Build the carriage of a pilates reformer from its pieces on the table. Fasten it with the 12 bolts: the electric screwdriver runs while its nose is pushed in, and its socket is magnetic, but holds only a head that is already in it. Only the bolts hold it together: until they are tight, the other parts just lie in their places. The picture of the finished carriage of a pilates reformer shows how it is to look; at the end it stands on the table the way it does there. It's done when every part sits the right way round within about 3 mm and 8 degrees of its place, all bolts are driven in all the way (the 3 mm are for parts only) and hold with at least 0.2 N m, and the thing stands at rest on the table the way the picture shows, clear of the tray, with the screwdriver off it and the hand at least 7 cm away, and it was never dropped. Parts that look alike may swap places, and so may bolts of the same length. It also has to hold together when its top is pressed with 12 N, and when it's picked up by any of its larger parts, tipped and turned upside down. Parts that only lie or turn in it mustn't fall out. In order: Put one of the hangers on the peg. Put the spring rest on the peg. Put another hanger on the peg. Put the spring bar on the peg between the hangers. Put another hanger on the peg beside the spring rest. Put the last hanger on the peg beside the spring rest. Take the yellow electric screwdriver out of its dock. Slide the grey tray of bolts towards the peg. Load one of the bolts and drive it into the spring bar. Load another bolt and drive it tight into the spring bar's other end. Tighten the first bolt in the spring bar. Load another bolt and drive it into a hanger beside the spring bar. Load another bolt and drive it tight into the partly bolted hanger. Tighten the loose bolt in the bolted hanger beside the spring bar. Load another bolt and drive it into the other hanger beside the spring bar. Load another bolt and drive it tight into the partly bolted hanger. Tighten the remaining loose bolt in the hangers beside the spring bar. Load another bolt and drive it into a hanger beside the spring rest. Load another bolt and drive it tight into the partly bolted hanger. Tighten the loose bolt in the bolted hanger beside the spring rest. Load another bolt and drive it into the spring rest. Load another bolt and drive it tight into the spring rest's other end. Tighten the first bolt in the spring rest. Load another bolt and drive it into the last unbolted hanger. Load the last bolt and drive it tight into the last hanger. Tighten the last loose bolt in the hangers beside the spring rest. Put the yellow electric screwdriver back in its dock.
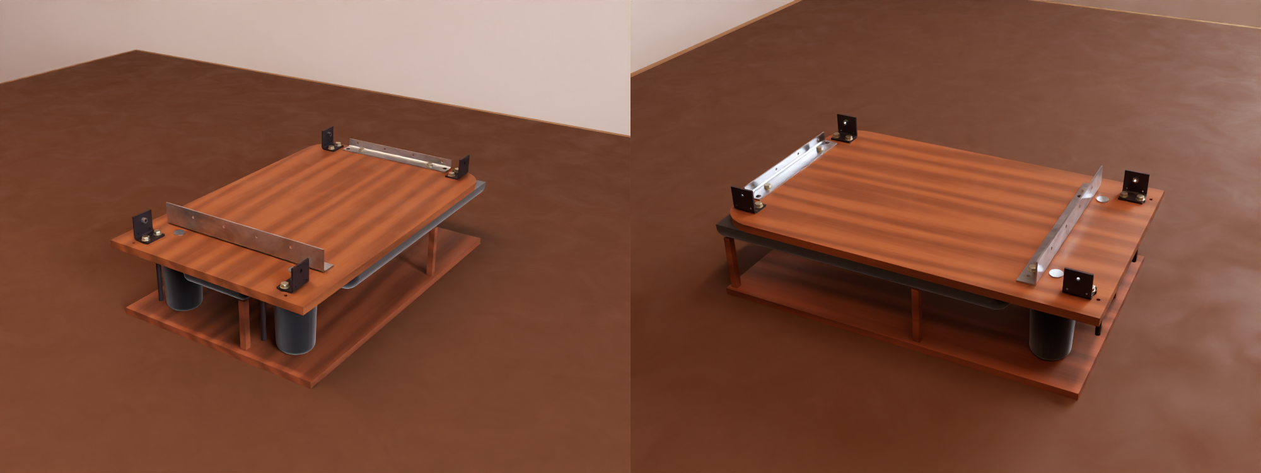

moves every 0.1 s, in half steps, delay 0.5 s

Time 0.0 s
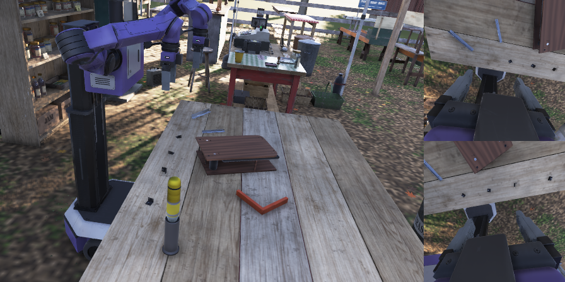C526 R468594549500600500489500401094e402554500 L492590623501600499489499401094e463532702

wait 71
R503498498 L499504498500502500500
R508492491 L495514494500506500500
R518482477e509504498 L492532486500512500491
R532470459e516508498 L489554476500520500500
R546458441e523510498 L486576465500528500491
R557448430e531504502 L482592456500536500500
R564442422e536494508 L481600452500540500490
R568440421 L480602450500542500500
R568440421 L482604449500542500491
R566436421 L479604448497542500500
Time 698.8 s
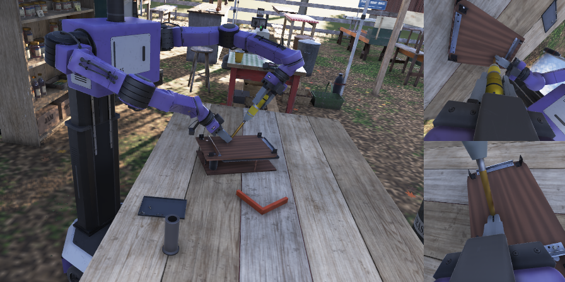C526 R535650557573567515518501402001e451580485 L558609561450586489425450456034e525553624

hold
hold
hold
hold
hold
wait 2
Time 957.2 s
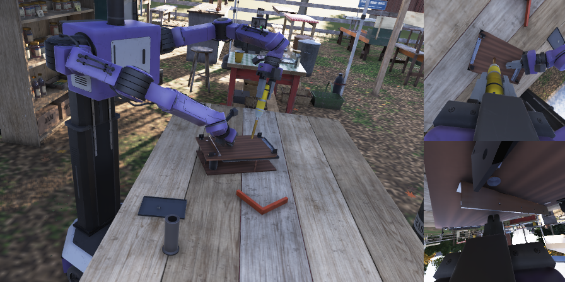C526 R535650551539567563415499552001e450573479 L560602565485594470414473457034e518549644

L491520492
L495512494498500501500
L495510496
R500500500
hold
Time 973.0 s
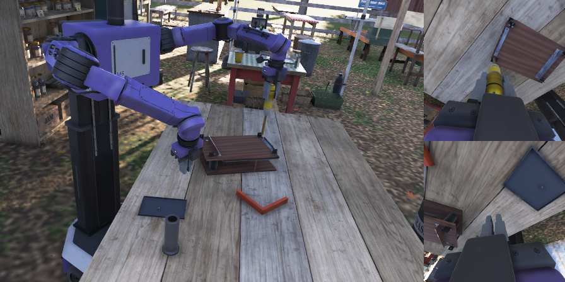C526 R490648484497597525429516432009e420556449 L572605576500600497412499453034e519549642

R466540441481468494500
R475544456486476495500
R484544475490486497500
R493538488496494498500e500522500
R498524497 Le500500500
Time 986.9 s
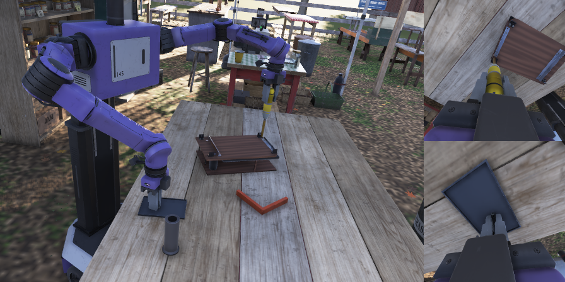C526 R469671462500600500464500407009e406564443 L571609576500600497412499453034e519549642

R500500500500500500497
hold
R500500500500500500497
hold
hold
R500500500500500500505
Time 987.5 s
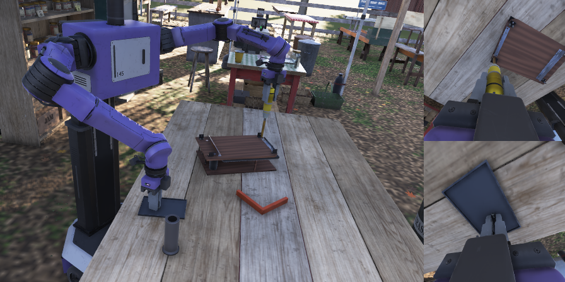C526 R469671462500600500464500407009e406564443 L571609576500600497412498453034e519549642

hold
hold
hold
hold
hold
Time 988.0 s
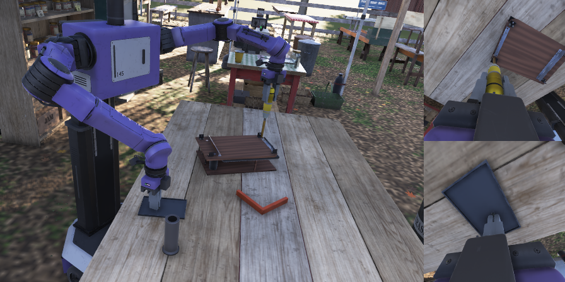C526 R469671462500600500464500407001e406564443 L571609576500600497412499453034e519549642

hold
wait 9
R501500502500500500490
R501494502
R501484502
R504466505499498498500
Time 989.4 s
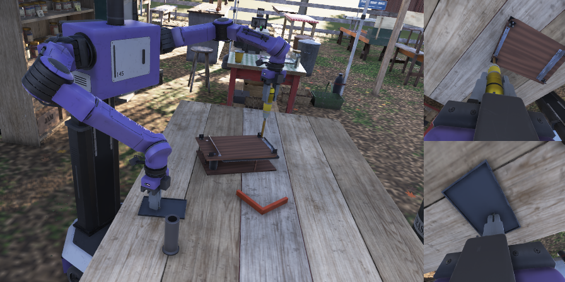C526 R469671462500600500464500407002e406564443 L571609576500600497412499453034e519549642

R508452514499496496500
R525444536500492490500
R546444561501486484500e508482504
R563446580502480479500
R568450587502478476500
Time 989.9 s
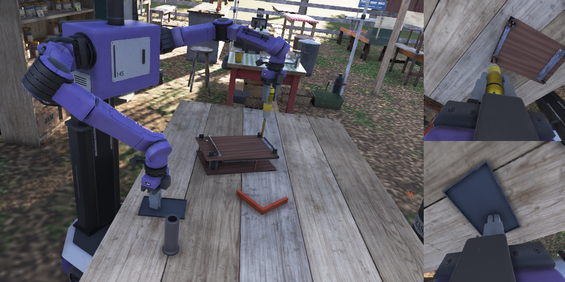C526 R469670462500600500464500407001e406563443 L571609576500600497412499453034e519549642

R570452587502476473500e534488512
R570456590504476475500
R570458593502476473500e542496516
R570462590502476473500
R571464592502476473500
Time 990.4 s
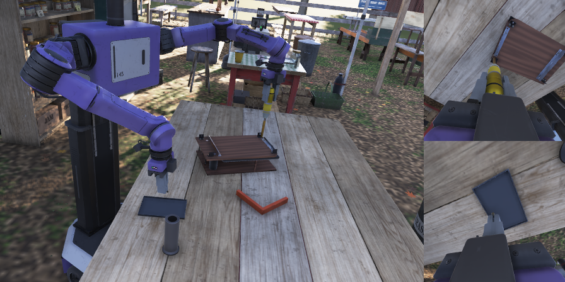C526 R476658471509600500471503404001e406558443 L571609576500600497412499453034e519550642

R572468593502476473500e551506524
R575472596502476473500
R576476595501476472500
R576480595503476470500e555522534
R575484596503476470500 Le500506500
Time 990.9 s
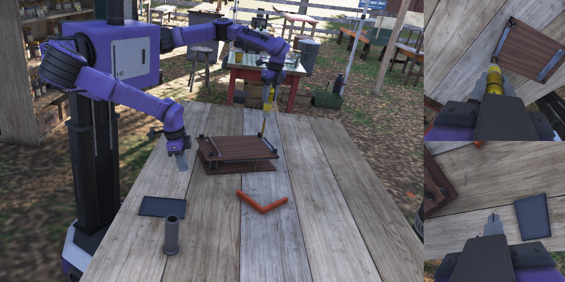C526 R492648491528596505490508401001e415556447 L571609576500600497412499453034e519549642

R573488598503476470500
R572492599501474472500
R573492598501474472500
R573496598501474472500
R572502596503476470500
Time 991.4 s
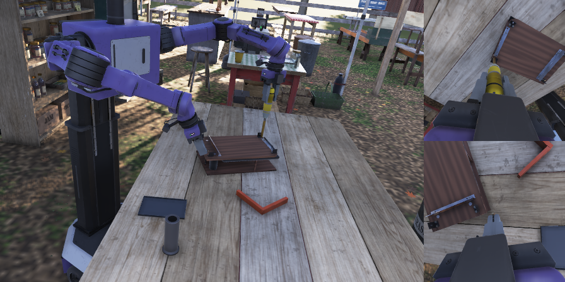C526 R508642512545588513511509401001e428557454 L571609576500600497412499453034e519549642

R569506596504476472500
R557518580502480476500
R542532556502486483500
R523542528500492490500
R512544509
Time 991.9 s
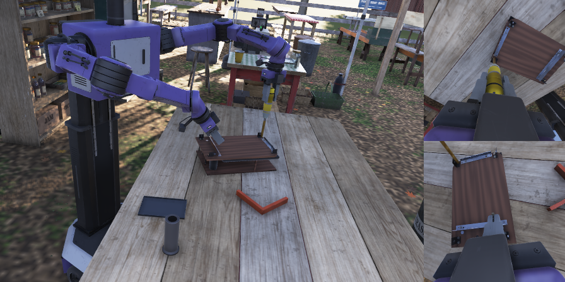C526 R525640534559577524531506405001e440564464 L571609576500600497412498453034e519549642

R504538499
R502530496
R500518497
hold
hold
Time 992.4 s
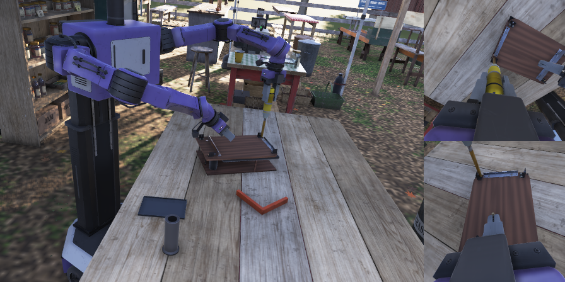C526 R536644550566567534545502411001e447574475 L572609576500600497412498453034e519549642

hold
hold
hold
hold
hold
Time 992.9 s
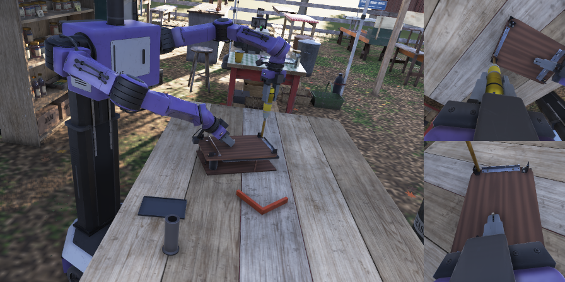C526 R537650550566566534545501411001e447579476 L571609576500600497412498453034e519549642

hold
hold
R500502500
hold
hold
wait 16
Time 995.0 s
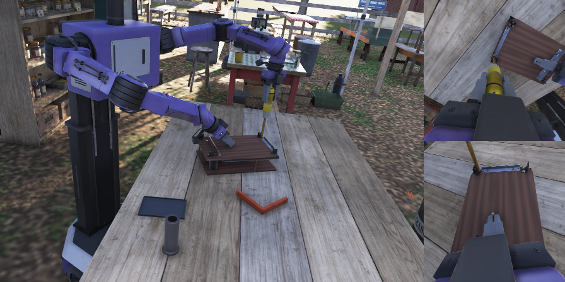C526 R537650550567566534545501411001e447579476 L571609576500600497412499453034e519550642

hold
hold
hold
hold
hold
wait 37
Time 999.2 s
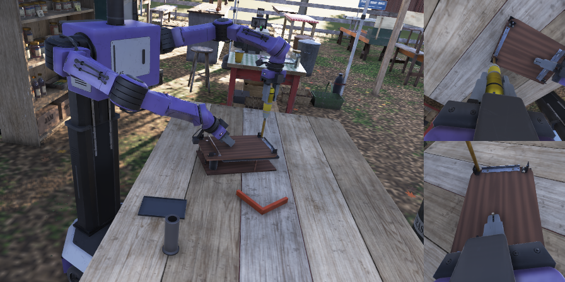C526 R537650550566566534545501411001e447579476 L571609576500600497412499453034e519549642

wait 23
L500496500
L502490499
L502478499
L500464500
L498458501
L497462500
L500476500
hold
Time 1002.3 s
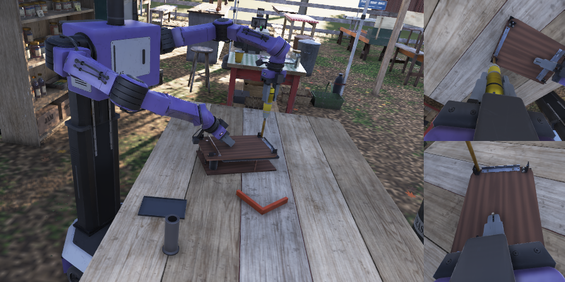C526 R537650550566566534545501411001e447579476 L572608576500600497412498453034e519549642

L500496500
hold
hold
hold
hold
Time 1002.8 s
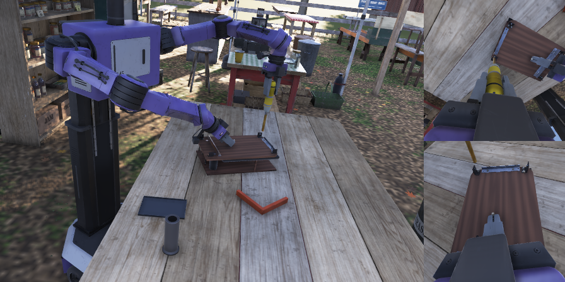C526 R537650550566566534545501411001e447579476 L571601576500600497412499453034e519547642

hold
hold
hold
hold
hold
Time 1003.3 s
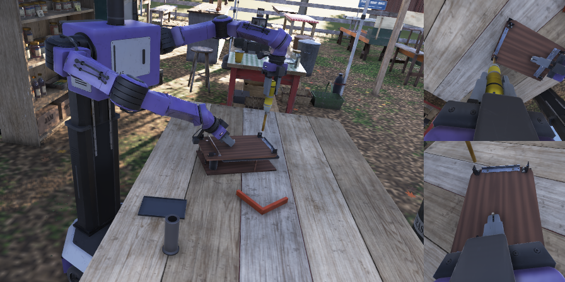C526 R537650550566566534545501411001e447579476 L572601576500600497412499453034e519546642

hold
hold
hold
hold
hold
hold
